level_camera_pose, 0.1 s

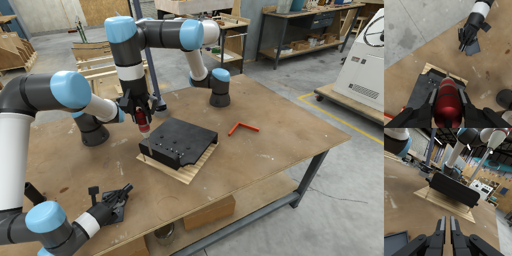R -288 641 431, 49 14 86, 81 -44 -39, 8. L -190 371 532, -2 100 -2, -99 -1 12, 37. Camera 724, -3 63 78, 100 5 0
R428660358549514586581456461008 L452593383498600498401499512037

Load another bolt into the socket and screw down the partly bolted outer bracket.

R427660357547519586578444471009 L456588394499600498402499520027
